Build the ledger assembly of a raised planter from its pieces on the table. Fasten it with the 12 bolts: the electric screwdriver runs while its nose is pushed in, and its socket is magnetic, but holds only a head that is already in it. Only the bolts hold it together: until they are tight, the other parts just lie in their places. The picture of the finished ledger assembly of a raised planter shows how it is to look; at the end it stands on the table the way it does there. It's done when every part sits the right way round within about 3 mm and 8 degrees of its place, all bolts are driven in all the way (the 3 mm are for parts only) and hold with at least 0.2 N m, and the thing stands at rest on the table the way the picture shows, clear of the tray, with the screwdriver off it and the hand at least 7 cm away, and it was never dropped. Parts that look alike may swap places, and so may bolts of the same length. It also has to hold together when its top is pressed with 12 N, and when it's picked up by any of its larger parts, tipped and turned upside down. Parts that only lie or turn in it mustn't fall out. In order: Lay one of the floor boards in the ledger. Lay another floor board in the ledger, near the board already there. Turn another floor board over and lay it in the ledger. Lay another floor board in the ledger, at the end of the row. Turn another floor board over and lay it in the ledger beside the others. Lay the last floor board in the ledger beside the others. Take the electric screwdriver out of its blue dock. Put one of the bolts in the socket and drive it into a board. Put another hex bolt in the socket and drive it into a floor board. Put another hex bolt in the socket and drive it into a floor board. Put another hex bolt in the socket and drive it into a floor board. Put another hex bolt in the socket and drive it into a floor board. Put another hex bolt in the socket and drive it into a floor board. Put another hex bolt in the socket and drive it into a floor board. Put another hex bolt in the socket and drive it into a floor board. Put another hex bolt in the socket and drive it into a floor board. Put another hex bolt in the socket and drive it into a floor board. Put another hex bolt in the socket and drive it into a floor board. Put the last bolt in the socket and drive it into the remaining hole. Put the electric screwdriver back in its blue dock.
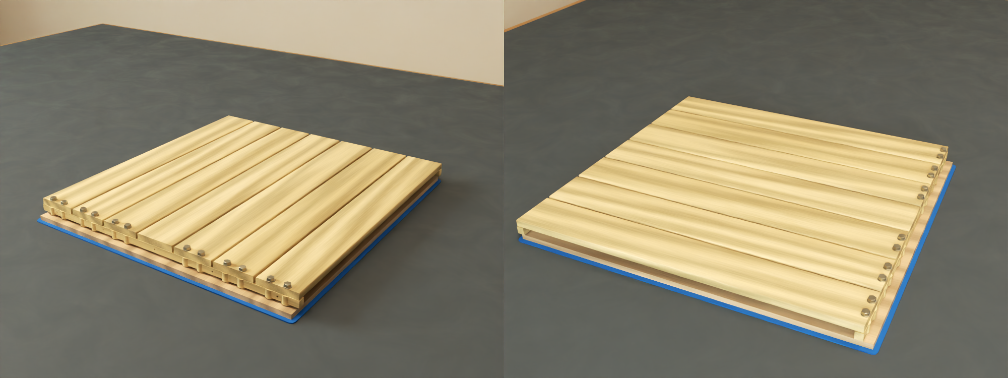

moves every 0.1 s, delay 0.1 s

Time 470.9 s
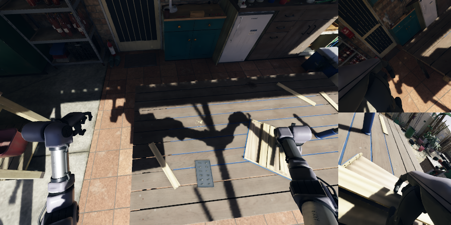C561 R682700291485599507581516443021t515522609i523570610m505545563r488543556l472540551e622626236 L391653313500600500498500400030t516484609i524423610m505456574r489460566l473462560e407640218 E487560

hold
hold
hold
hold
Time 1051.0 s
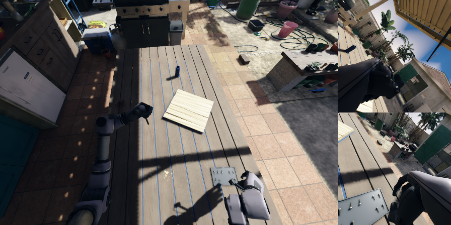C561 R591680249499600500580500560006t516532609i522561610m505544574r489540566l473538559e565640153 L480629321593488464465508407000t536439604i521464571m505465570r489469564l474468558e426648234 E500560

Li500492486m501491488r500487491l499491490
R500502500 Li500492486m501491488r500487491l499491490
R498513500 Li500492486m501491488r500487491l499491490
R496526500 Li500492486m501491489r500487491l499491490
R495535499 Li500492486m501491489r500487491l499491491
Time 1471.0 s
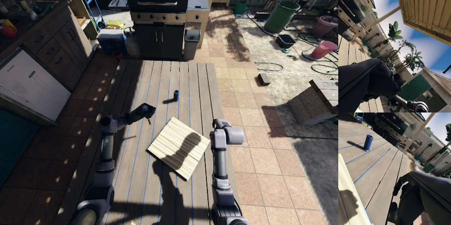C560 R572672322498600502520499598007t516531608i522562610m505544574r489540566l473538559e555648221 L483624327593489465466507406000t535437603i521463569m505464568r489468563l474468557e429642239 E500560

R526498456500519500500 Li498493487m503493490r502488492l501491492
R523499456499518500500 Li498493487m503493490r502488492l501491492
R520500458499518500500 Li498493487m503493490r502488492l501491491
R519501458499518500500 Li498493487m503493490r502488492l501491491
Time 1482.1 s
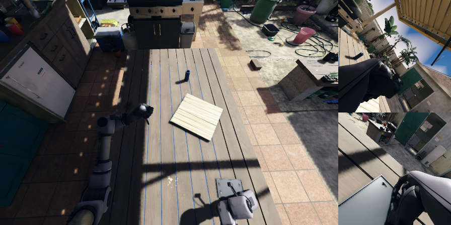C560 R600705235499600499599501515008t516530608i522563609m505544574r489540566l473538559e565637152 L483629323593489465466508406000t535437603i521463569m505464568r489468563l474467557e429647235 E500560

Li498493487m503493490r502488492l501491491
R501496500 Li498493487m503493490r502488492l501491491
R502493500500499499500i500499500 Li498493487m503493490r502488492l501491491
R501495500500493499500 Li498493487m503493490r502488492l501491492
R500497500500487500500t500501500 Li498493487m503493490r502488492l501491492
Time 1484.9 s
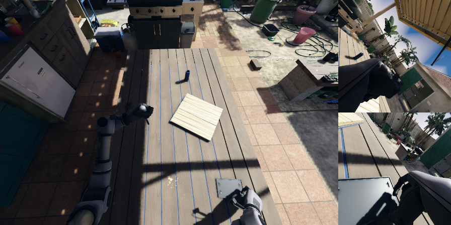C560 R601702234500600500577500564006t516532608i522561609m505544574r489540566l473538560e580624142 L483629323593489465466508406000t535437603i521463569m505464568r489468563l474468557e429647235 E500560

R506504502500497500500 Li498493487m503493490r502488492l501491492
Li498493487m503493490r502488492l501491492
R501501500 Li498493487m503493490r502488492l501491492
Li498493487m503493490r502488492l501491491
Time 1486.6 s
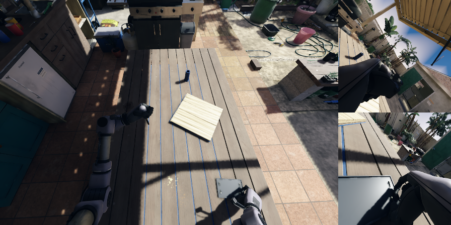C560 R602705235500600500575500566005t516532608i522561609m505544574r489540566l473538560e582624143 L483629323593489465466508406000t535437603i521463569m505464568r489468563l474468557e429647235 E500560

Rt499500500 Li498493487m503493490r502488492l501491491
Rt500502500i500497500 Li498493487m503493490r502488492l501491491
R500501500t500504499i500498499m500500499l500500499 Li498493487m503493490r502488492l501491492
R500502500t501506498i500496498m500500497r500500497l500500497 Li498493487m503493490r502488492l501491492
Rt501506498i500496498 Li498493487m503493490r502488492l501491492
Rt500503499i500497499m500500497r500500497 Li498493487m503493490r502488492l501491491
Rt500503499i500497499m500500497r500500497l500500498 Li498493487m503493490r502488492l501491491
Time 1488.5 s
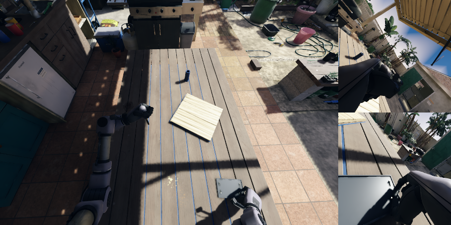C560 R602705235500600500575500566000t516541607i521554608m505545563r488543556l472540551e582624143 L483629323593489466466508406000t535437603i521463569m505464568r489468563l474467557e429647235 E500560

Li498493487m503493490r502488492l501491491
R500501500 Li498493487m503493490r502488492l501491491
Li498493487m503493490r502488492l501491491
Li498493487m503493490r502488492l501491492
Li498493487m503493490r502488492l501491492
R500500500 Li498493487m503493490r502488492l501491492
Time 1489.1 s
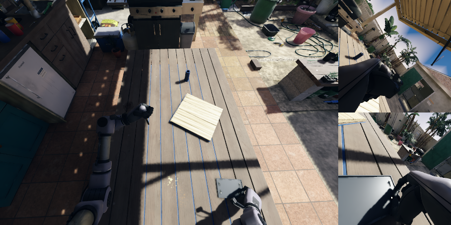C560 R602705235500600501575500566000t516541607i521554608m505545563r488543556l472540551e582625143 L483629323593489466466508406000t535437603i521463569m505464568r489468563l474468557e429647235 E500560

R500496500 Li498493487m503493490r502488492l501491492
R500492500 Li498493487m503493490r502488492l501491491
R500490501t501502500i500497499 Li498493487m503493490r502488492l501491491
R500490501m500500502r500500501l500500501 Li498493487m503493490r502488492l501491491
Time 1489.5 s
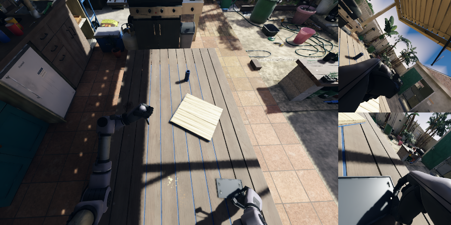C560 R602703235500600500575500566000t516542607i521553608m505545563r488543556l472540551e583623143 L483629323593489465466508406000t535437603i521463569m505464568r489468563l474467557e429647235 E500560

R500494501r500499502l500499502 Li498493487m503493490r502488492l501491492
Rm500499503 Li498493487m503492490r502488492l501491492
Rr500499502 Li498493487m503493490r502488492l501491492
Rl500500501 Li498493487m503493490r502488492l501491492
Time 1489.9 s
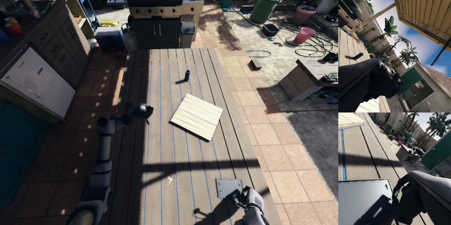C560 R602701235500600500575500566000t516542607i521553609m505544565r488542558l472539553e584623142 L483629323593489465466508406000t535437603i521463569m505464568r489468563l474467557e429647235 E500560

Li498493487m503493490r502488492l501491491
Li498493487m503493490r502488492l501491491
Li498493487m503493490r502488492l501491491
Li498493487m503493490r502488492l501491492
Li498493487m503493490r502488492l501491492
Li498493487m503493490r502488492l501491492
Li498493487m503493490r502488492l501491492
Ri500497498 Li498493487m503493490r502488492l501491491
Li498493487m503493490r502488492l501491491
Li498493487m503493490r502488492l501491491
Li498493487m503493490r502488492l501491492
Li498493487m503492490r502488492l501491492
Li498493487m503493490r502488492l501491492
Li498493487m503493490r502488492l501491492
Li498493487m503493490r502488492l501491491
Li498493487m503493490r502488492l501491491
Li498493487m503493490r502488492l501491491
Li498493487m503493490r502488492l501491492
Li498493487m503493490r502488492l501491492
Li498493487m503493490r502488492l501491492
Li498493487m503493490r502488492l501491492
Li498493487m503493490r502488492l501491492
Li498493487m503493490r502488492l501491491
Rt502501500 Li498493487m503493490r502488492l501491491
Li498493487m503493490r502488492l501491491
Ri500497497 Li498493487m503493490r502488492l501491492
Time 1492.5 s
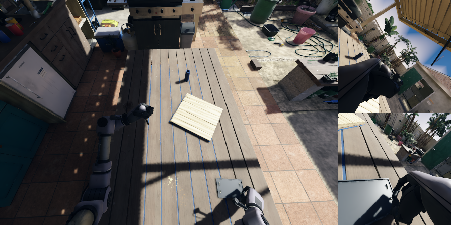C560 R602701235500600500575500566000t516542607i521553609m505544566r488542559l472539553e584623142 L483629323593489465466508406000t535437603i521463569m505464568r489468563l474468557e429647235 E500560

Rt501502499 Li498493487m503493490r502488492l501491492
Li498493487m503493490r502488492l501491492
Li498493487m503493490r502488492l501491492
Li498493487m503493490r502488492l501491491
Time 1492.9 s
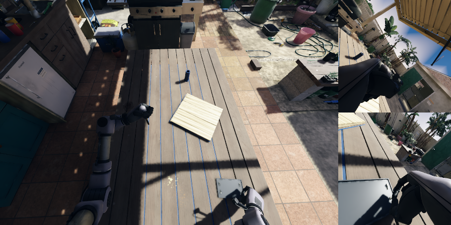C560 R602701235500600500575500566000t517541607i521553608m505544566r488542559l472539553e584623142 L483629323593489465466508406000t535437603i521463569m505464568r489468563l474467557e429647235 E500560

Li498493487m503493490r502488492l501491491
Li498493487m503493490r502488492l501491491
Li498493487m503493490r502488492l501491492
Rt500501500 Li498493487m503492490r502488492l501491492
Li498493487m503492490r502488492l501491492
Li498493487m503493490r502488492l501491492
Li498493487m503493490r502488492l501491491
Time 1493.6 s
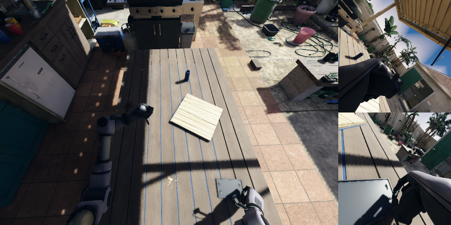C560 R602701235500600500575500566000t517541607i521553608m505544566r488542559l472539553e584623142 L483629323593489465466508406000t535437603i521463569m505464568r489468563l474467557e429647235 E500560

Li498493487m503493490r502488492l501491491
Li498493487m503493490r502488492l501491491
Li498493487m503493490r502488492l501491492
Li498493487m503493490r502488492l501491492
Li498493487m503493490r502488492l501491492
Li498493487m503493490r502488492l501491492
Li498493487m503493490r502488492l501491492
Li498493487m503493490r502488492l501491491
Li498493487m503493490r502488492l501491491
Li498493487m503493490r502488492l501491491
Li498493487m503493490r502488492l501491492
Li498493487m503493490r502488492l501491492
Li498493487m503493490r502488492l501491492
Li498493487m503493490r502488492l501491492
Li498493487m503493490r502488492l501491491
Li498493487m503493490r502488492l501491491
Li498493487m503493490r502488492l501491491
Li498493487m503493490r502488492l501491492
Li498493487m503492490r502488492l501491492
Li498493487m503492490r502488492l501491492
Li498493487m503493490r502488492l501491492
R500499500 L501498501i498493487m503493490r502488492l501491492
R499488501 L507487506497503500500i498493487m503493490r502488492l501491491
R497474504500500502500 L514474513494506500500i498493487m503493490r502488492l501491491
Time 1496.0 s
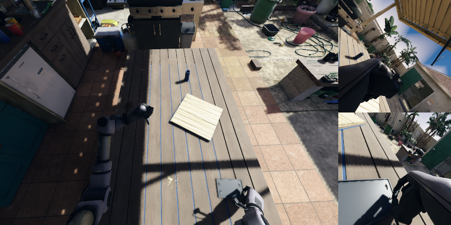C560 R602701235500600500575500566000t517541607i521553608m505544566r488542559l472539553e584622142 L483628323593489466466508406000t535437603i521463569m505464568r489468563l474467557e429647235 E500560

R490470513499498506500 L519465519492507500500i498493487m503493490r502488492l501491491
R481472520499497511500 L521460521491508499500i498493487m503493490r502488492l501491492
R472479525498496515500 L520457522491509499500i498493487m503493490r502488492l501491492
R469488528498496516500 L520457522491509500500i498493487m503493490r502488492l501491492
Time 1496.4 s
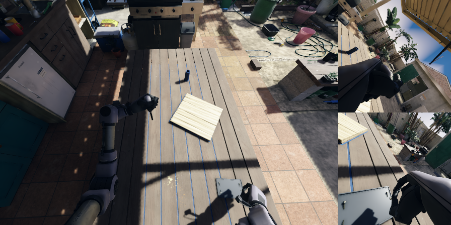C560 R596688241488599499573509568000t517541607i521553608m505544566r488542559l472539553e589622145 L491612331588481456455496411000t535437603i521463569m505464568r489468563l474468557e439639252 E500560

R469492529498496517500 L521458522490509500500i498493487m503493490r502488492l501491492
R469493529498496517500 L522460521490508499500i498493487m503493490r502488492l501491491
R470492529498495517500 L522462520491507499500i498493487m503493490r502488492l501491491
R469492528498495517500 L517469517493506500500i498493487m503493490r502488492l501491491
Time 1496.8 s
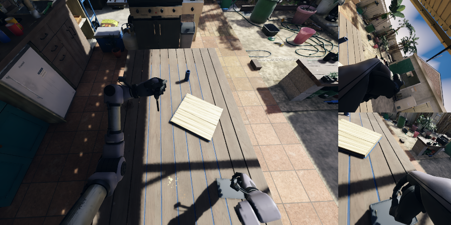C560 R581684253464593495564528572000t517541607i521553608m505544566r488542559l472539553e587634157 L501594340581472448443484420000t535437603i521463569m505464568r489468563l474468557e447626267 E500560

R468492528498496518500 L510481510496504500500i498493487m503493490r502488492l501491492
R468493529498496518500 L504493503i498493487m503492490r502488492l501491492
R469493528498496518500i500496498 Li498493487m503492490r502488492l501491492
R469493528498496518500t500502499i500496497 Li498493487m503493490r502488492l501491492
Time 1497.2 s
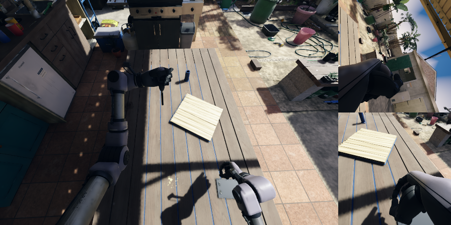C560 R568681264445583490551543574000t517541607i521553608m505544566r488542559l472539553e586641168 L504587343578469446439480424000t535437603i521463569m505464568r489468563l474468557e449622271 E500560

R469494530498496517500t500502500i500496498m500500499r500501499l500500499 Li498493487m503493490r502488492l501491492
R469494530498496517500 Li498493487m503493490r502488492l501491491
R469494529498496518500m500501500r500500501 Li498493487m503493490r502488492l501491491
R469494529499496517500m500500501r500499501l500500501 Li498493487m503493490r502488492l501491491
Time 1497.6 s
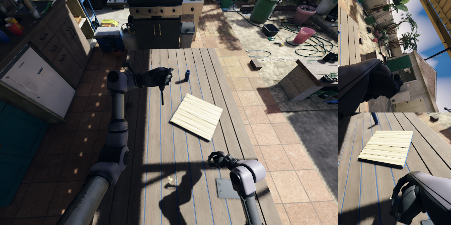C560 R553677276426565484533556576000t516541608i521553609m505544565r488542558l472539553e581648183 L504587343578469446439480423000t535437603i521463569m505464568r489468563l474467557e449622270 E500560

R468493529499496517500 Li498493487m503493490r502488492l501491492
R467493528498496517500 Li498493487m503493490r502488492l501491492
R468494528498496517500 Li498493487m503493490r502488492l501491492
R468494529498496517500 Li498493487m503493490r502488492l501491492
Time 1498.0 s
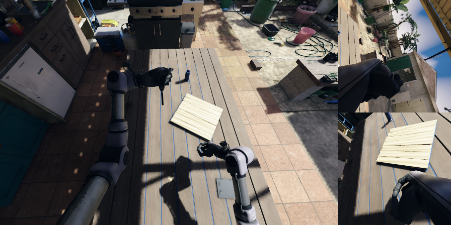C560 R537673289412541476509565575000t516541608i521553609m505544566r488541559l472539554e572653202 L504587343578469446439480423000t535437603i521463569m505464568r489468563l474467557e449622270 E500560

R468494529498496517500 Li498493487m503493490r502488492l501491492
R467495528499496517500 Li498493487m503493490r502488492l501491492
R466496528499496517500 Li498493487m503493490r502488492l501491491
R467496529498497516500 Li498493487m503493490r502488492l501491491
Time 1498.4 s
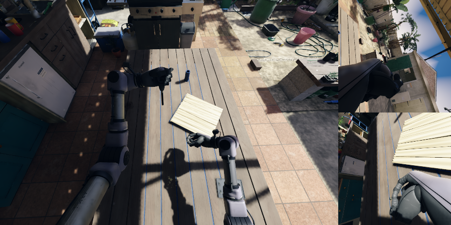C560 R524669300407519469489567574000t516541608i521553609m505544566r488541559l472539554e566653213 L504587343578469446439480423000t535437603i521463569m505464568r489468563l474467557e449622270 E500560

R467495530498497516500 Li498493487m503492490r502488492l501491491
R468495530498496516500 Li498493487m503492490r502488492l501491492
R469495528498496516500 Li498493487m503493490r502488492l501491492
R471495526499497514500 Li498493487m503493490r502488492l501491492
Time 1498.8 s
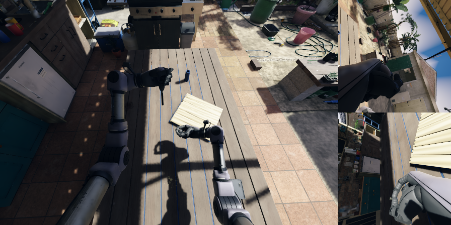C560 R509666312407494463468563570000t516541608i521553609m505544566r488541559l472539554e558650229 L504587343578469446439480423000t535437603i521463569m505464568r489468563l474468557e449622270 E500560

R481497516499499509500 Li498493487m503493490r502488492l501491492
Li498493487m503492490r502488492l501491492
Rt500502499 Li498493487m503492490r502488492l501491492
L500499500500500501500i498493487m503493490r502488492l501491492
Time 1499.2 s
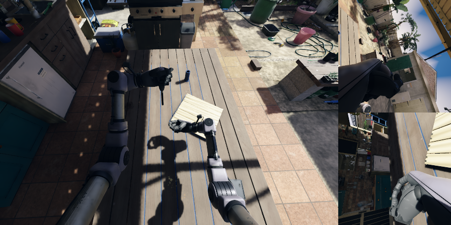C560 R501664319410480460457559568000t516541608i521553609m505544566r488541559l472539554e554646239 L504587343578469446439480423000t535437603i521463569m505464568r489468563l474467557e449622270 E500560

Li498493487m503493490r502488492l501491491
Li498493487m503493490r502488492l501491491
R500500500 L500500500i498493487m503492490r502488492l501491491 B502499500
Li498493487m503492490r502488492l501491492 B511494499
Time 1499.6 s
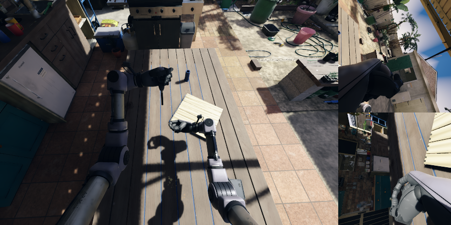C560 R501664319410481461457559568000t516541608i521553609m505544566r488541559l472539554e554646239 L504587343578469446439480423000t535437603i521463569m505464568r489468563l474468557e449622271 E500560

Li498493487m503492490r502488492l501491492 B523486497
R502498504 Li498493487m503493490r502488492l501491492 B534479495
Li498493487m503493490r502488492l501491492 B543473494
Li498493487m503493490r502488492l501491492 B548471494
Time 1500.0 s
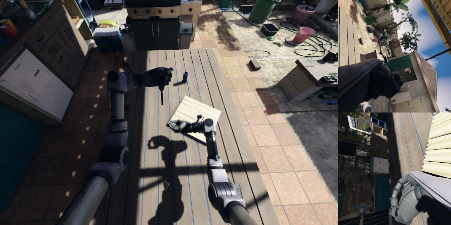C560 R501664322410480461457559569000t516541608i521553609m505544566r488541559l472539554e554646241 L504587346578469446439479423000t535437603i521463569m505464568r489468563l474467557e449622273 E500560

Li498493487m503492490r502488492l501491492 B550470494
Li498493487m503492490r502488492l501491492 B548471494
Li498493487m503493490r502488492l501491491 B542475495
Li498493487m503493490r502488492l501491491 B533480496
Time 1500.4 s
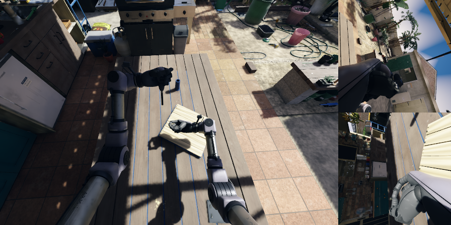C560 R499662324410481462458559569000t516541608i521553609m505544566r488541559l472539554e550644243 L502585348578469445438480424000t535437603i521463569m505464568r489468563l474467557e445620275 E500560

Li498493487m503493490r502488492l501491491 B522487498
Li498493487m503492490r502488492l501491492 B509495499
Li498493487m503492490r502488492l501491492
Li498493487m503492490r502488492l501491492
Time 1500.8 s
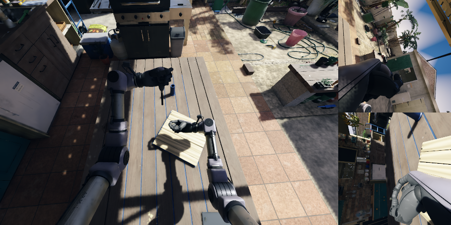C560 R502666322410481461457559569000t516541608i521553609m505544566r488541559l472539554e554649241 L504589345578469446439480423000t535437603i521463569m505464568r489468563l474468557e448624272 E500560

Li498493487m503493490r502488492l501491492
Li498493487m503493490r502488492l501491492
Li498493487m503493490r502488492l501491492
Li498493487m503492490r502488492l501491492
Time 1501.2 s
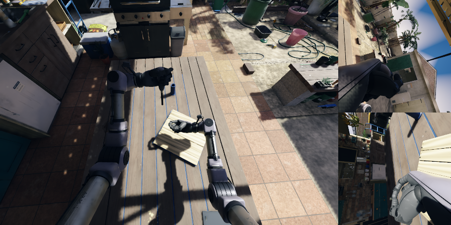C560 R501666321410481461457559568000t516541608i521553609m505544566r488541559l472539554e554649241 L504589345578469446439480423000t535437603i521463569m505464568r489468563l474467557e449624272 E500560

Li498493487m503492490r502488492l501491491
Li498493487m503492490r502488492l501491491
Li498493487m503493490r502488492l501491491
Li498492487m503493490r502488492l501491492
Li498492487m503492490r502488492l501491492
Li498493487m503492490r502488492l501491492
Li498493487m503492490r502488492l501491492
Li498493487m503493490r502488492l501491492
Li498493487m503493490r502488492l501491492
Li498493487m503493490r502488492l501491492
Li498493487m503492490r502488492l501491492
Li498493487m503492490r502488492l501491491
Li498493487m503492490r502488492l501491491
Li498492487m503493490r502488492l501491491
Li498492487m503493490r502488492l501491492
Li498493487m503492490r502488492l501491492
Li498493487m503492490r502488492l501491492
Li498493487m503492490r502488492l501491492
Li498492487m503493490r502488492l501491492
Li498492487m503493490r502488492l501491492
Li498493487m503493490r502488492l501491492
Li498493487m503492490r502488492l501491492
Li498493487m503492490r502488492l501491491
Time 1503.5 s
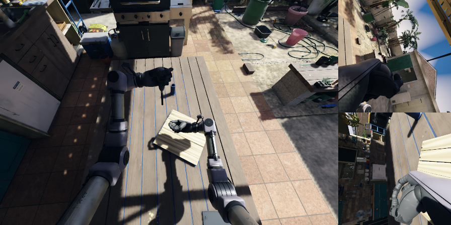C560 R501666321410481461457559568000t516541608i521553609m505544566r488541559l472539554e554649241 L504589345578469446439480423000t535437603i521463569m505464568r489468563l474467557e449624272 E500560

Li498492487m503492490r502488492l501491491
Li498492487m503493490r502488492l501491491
Li498492487m503493490r502488492l501491492
Li498493487m503492490r502488492l501491492
Li498493487m503492490r502488492l501491492
Li498492487m503492490r502488492l501491492
Li498492487m503493490r502488492l501491492
Li498492487m503493490r502488492l501491492
Li498493487m503493490r502488492l501491492
Li498493487m503492490r502488492l501491492
Li498492487m503492490r502488492l501491492
Li498492487m503492490r502488492l501491491
Li498492487m503493490r502488492l501491491
Li498493487m503493490r502488492l501491491
Li498492487m503492490r502488492l501491492
Li498492487m503492490r502488492l501491492
Li498492487m503492490r502488492l501491492
Li498492487m503493490r502488492l501491492
Li498492487m503493490r502488492l501491492
Li498492487m503492490r502488492l501491492
Li498492487m503492490r502488492l501491492
Li498493487m503492490r502488492l501491492
Li498493487m503493490r502488492l501491491
Li498492487m503493490r502488492l501491491
Li498492487m503492490r502488492l501491491
Li498492488m503492490r502488492l501491492
Li498492488m503492490r502488492l501491492
Li498492487m503493490r502488492l501491492
Li498493487m503493490r502488492l501491492
Li498493487m503493490r502488492l501491492
Li498493487m503492490r502488492l501491492
Li498492487m503492490r502488492l501491492
Li498492487m503492490r502488492l501491492
Li498493487m503493490r502488492l501491492
Li498493487m503493490r502488492l501491491
Li498493487m503493490r502488492l501491491
Li498492487m503492490r502488492l501491491
Li498492487m503492490r502488492l501491492
Li498492487m503492490r502488492l501491492
Li498493487m503493490r502488492l501491492
Li498493487m503493490r502488492l501491492
Li498493487m503492490r502488492l501491492
Li498492487m503492490r502488492l501491492
Li498492487m503492490r502488492l501491492
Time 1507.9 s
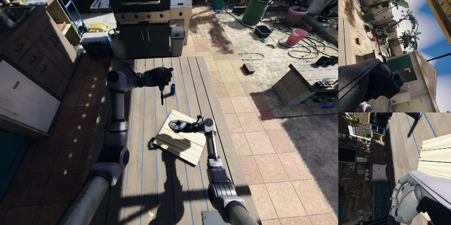C560 R501666321410481461457559568000t516541608i521553609m505544566r488541559l472539554e554649241 L504589345578469446439480423000t535437603i521463569m505464568r489468563l474468557e449624272 E500560

Li498492487m503493490r502488492l501491492
Li498493487m503493490r502488492l501491492
Li498493487m503493490r502488492l501491491
Li498493487m503492490r502488492l501491491
Li498492487m503492490r502488492l501491491
Li498492487m503492490r502488492l501491492
Li498492487m503492490r502488492l501491492
Li498493487m503493490r502488492l501491492
Li498493487m503493490r502488492l501491492
R496497506499500500500 L500507497500504499500i498492487m503492490r502488493l501491492
R491492515498500500500 L501518493500510497500i498492487m503492490r502488493l501491492
R487488521498500499500 L501526492500514495500i498492487m503492490r502488492l501491492
R487487521498500499500 L500527491501515495500i498493487m503493490r502488492l501491491
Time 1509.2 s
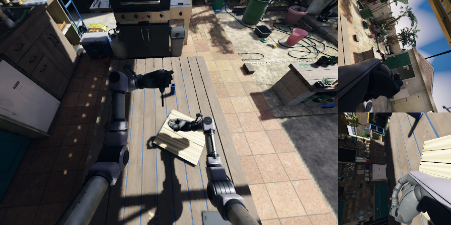C560 R499665324410480461457560567000t516541608i521553609m505544566r488541559l472539554e553647244 L504593343573467441433481428000t535437603i521463569m505464568r489468563l474467557e448623273 E500560

R490486518498500499500 L500528490501516495500i498493487m503493490r502488492l501491491
R495487512498500499500 L501525490501515495500i498493487m503493490r502488492l501491491
R498491507 L501517492501511497500i498492487m503492490r502488492l501491492
R499496503 L500507496501505499500i498492487m503492490r502488492l501491492
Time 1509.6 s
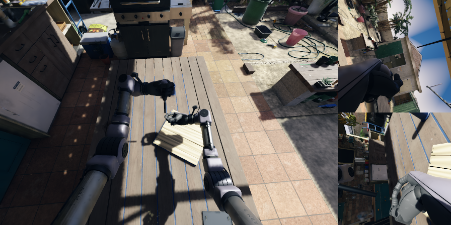C560 R495659332410480461458563565000t516541608i521553609m505544566r488541559l472539554e550643251 L504605339555461426417488445000t535437603i521463569m505464568r489468563l474468557e449614279 E500560

Li498492487m503492490r502488492l501491492
Li498493487m503493490r502488492l501491492
Li498493487m503493490r502488492l501491492
Li498492487m503493490r502488492l501491492
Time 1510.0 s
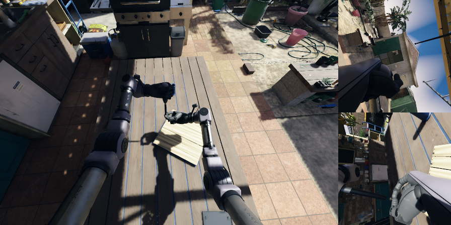C560 R495658332410480461458563565000t516541608i521553609m505544566r488541559l472539554e549642252 L504607337551461423415489449000t535437603i521463569m505464568r489468563l474467557e450611281 E500560

Li498492487m503493490r502488492l501491492
Li498492487m503492490r502488492l501491492
Li498493487m503492490r502488492l501491492
Li498493487m503493490r502488492l501491492
Li498492487m503493490r502488492l501491491
Li498492487m503493490r502488492l501491491
Li498492488m503492490r502488492l501491492
Li498492488m503492490r502488492l501491492
Li498493487m503493490r502488492l501491492
Li498493487m503493490r502488492l501491492
Li498493487m503493490r502488492l501491492
Li498492487m503492490r502488492l501491492
Li498492487m503492490r502488492l501491492
Li498492487m503493490r502488492l501491492
Li498493487m503493490r502488492l501491492
Li498493487m503493490r502488492l501491492
Li498493487m503493490r502488492l501491492
Li498492487m503492490r502488492l501491492
Li498492487m503492490r502488492l501491492
Li498492487m503493490r502488492l501491491
Li498493487m503493490r502488492l501491491
Li498493487m503493490r502488492l501491492
Li498492487m503492490r502488492l501491492
Li498492488m503492490r502488492l501491492
Li498492488m503493490r502488492l501491492
Li498493487m503493490r502488492l501491492
Li498493487m503493490r502488492l501491492
Li498493487m503492490r502488492l501491492
Li498492487m503492490r502488492l501491492
Li498492487m503493490r502488492l501491492
Li498492487m503493490r502488492l501491492
Li498493487m503493490r502488492l501491492
Li498493487m503492490r502488492l501491492
Li498492487m503492490r502488492l501491492
Li498492487m503493490r502488492l501491492
Li498492487m503493490r502488492l501491492
Li498493487m503493490r502488492l501491492
Li498493487m503492490r502488492l501491492
Li498492487m503492490r502488492l501491492
Li498492487m503493490r502488492l501491492
Li498492488m503493490r502488492l501491491
Li498493488m503493490r502488492l501491491
Li498493487m503493490r502488492l501491492
Li498493487m503492490r502488492l501491492
Li498492487m503492490r502488492l501491492
Li498492487m503493490r502488492l501491492
Li498492487m504493490r502488492l501491492
Li498493488m504493490r502488492l501491492
R501498501 Li498493488m504492490r502488492l501491492
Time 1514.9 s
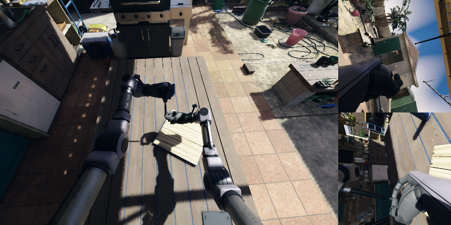C560 R495658332410480461458563565000t516541608i521553609m505544566r488541559l472539554e549642252 L504607337551461423415489449000t535437603i521463569m505464568r489468563l474467557e450611281 E500560

R501496502 Li498492487m504492490r502488492l501491492
R501495502 Li498492487m504493490r502488492l501491492
R501494502 Li498493487m504493490r502488492l501491492
R501495502 Li498493487m504493490r502488492l501491492
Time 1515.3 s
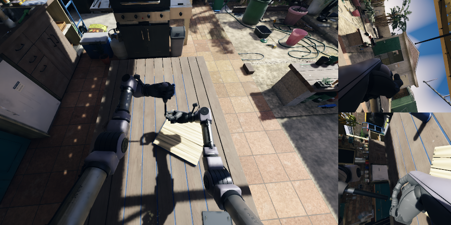C560 R495656333410480461458563565000t516541608i521553609m505544566r488541559l472539554e550642252 L504607337551461423415489449000t535437603i521463569m505464568r489468563l474467557e450611281 E500560

Li498492487m504492490r502488492l501491492
Li498492487m504492490r502488492l501491492
Li498492487m504493490r502488493l501491492
Li498493487m504493490r502488493l501491492
Li498493487m504493490r502488492l501491492
Li498493487m504493490r502488492l501491491
Li498492487m504493490r502488492l501491491
Li498492487m504493490r502488492l501491491
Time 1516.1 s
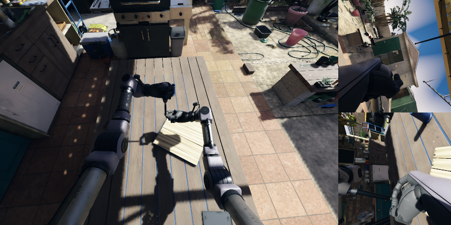C560 R495655333410480461458563565000t516541608i521553609m505544566r488541559l472539554e550642253 L504607337551461423415489449000t535437603i521463569m505464568r489468563l474467557e450611281 E500560

Li498492488m504492490r502488492l501491492
Li498492488m504492490r502488492l501491492
Li498493487m504493490r502488492l501491492
Li498493487m504493490r502488492l501491492
R499499500 Li498493487m504493490r502488492l501491492
R499497501 Li498492487m504492490r502488492l501491492
R499497501 Li498492487m504492490r502488492l501491492
R500498501 Li498492487m504493490r502488492l501491492
Li498493487m504493490r502488492l501491492
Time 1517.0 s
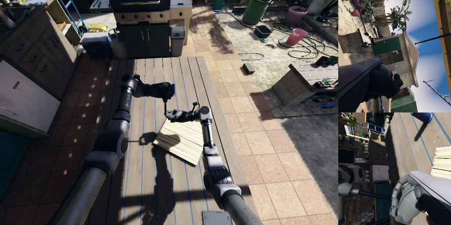C560 R495655333410480461458563565000t516541608i521553609m505544566r488541559l472539554e549642253 L504607337551461423415489449000t535437603i521463569m505464568r489468563l474467557e450611281 E500560

Li498493487m504493490r502488492l501491492
Li498492487m504493490r502488492l501491492
Li498492487m504492490r502488492l501491492
Li498492487m504492490r502488492l501491492
